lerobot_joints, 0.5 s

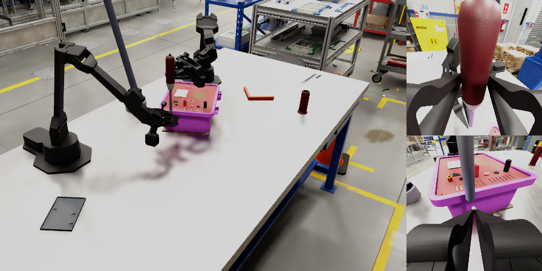R joints 32 10 125 84 55 51, 302 -120 103, -15 87 -47, 98 18 2, 2. L joints 52 30 65 74 58 95, 298 -110 280, -33 -90 -27, -94 34 1, 35. Camera 1162 -1195 852, -47 72 -52, 83 56 3
{"right_j1.pos": 32.4, "right_j2.pos": 10.2, "right_j3.pos": 125.2, "right_j4.pos": 84.1, "right_j5.pos": 54.9, "right_j6.pos": 50.8, "right_grip.pos": 3, "left_j1.pos": 52.3, "left_j2.pos": 29.8, "left_j3.pos": 64.8, "left_j4.pos": 74.5, "left_j5.pos": 57.7, "left_j6.pos": 94.8, "left_grip.pos": 53}

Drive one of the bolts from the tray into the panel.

{"right_j1.pos": 32.5, "right_j2.pos": 8.9, "right_j3.pos": 125.2, "right_j4.pos": 83.7, "right_j5.pos": 54.9, "right_j6.pos": 52.1, "right_grip.pos": 0, "left_j1.pos": 52.3, "left_j2.pos": 29.8, "left_j3.pos": 64.8, "left_j4.pos": 74.4, "left_j5.pos": 57.8, "left_j6.pos": 94.7, "left_grip.pos": 38}
